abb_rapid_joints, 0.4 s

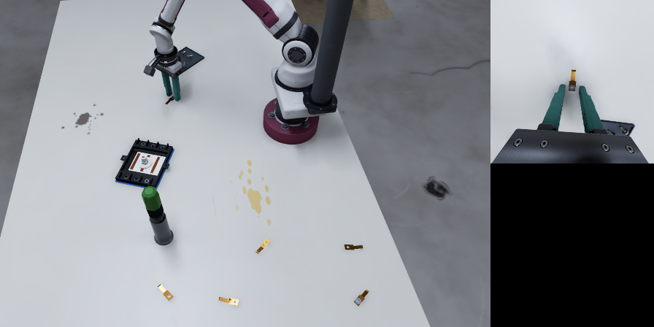R joints 26 44 106 -9 34 100, 356 -176 774, 1 0 -100, 70 -71 1, 27. Camera 275 837 1661, -10 -61 -78, -99 15 1
MoveAbsJ [26.2,43.9,106.3,-9.2,34.4,100.3], vmax, fine, tool0;
g_MoveTo 27.3;

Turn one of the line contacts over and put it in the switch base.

MoveAbsJ [23.1,44.6,104.1,-9.0,36.4,101.4], vmax, fine, tool0;
g_MoveTo 15.4;
